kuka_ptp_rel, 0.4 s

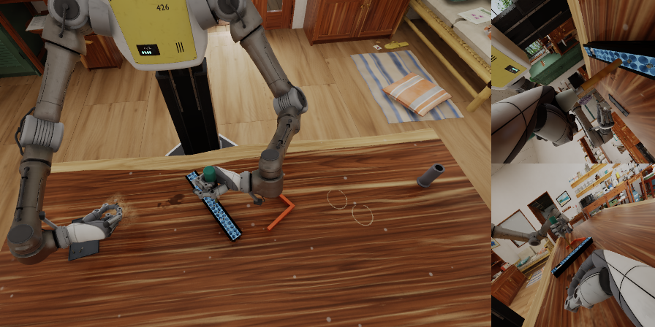R joints 42 31 -25 55 111 -105 -22, 554 -202 102, -85 34 -41, 39 92 -4, 0, tips 19 46 122, 20 57 123, 7 48 71, -11 45 64. L joints 25 34 -19 94 123 -73 -164, 589 70 188, 47 -88 -4, 88 47 4, 0, tips 22 -63 116, 22 -40 74, 6 -39 73, -10 -36 67. Torso joints 764. Base. Camera 954 203 869, -56 4 -83, 11 99 -2

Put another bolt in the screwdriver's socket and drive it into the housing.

R: PTP_REL {A1 -4.92, A2 0.81, A3 2.64, A4 5.92, A5 4.75, A6 3.67, A7 8.14}
L: PTP_REL {A1 0.12, A2 0.17, A3 0.13, A4 0.44, A5 0.06, A6 0.14, A7 0.51}
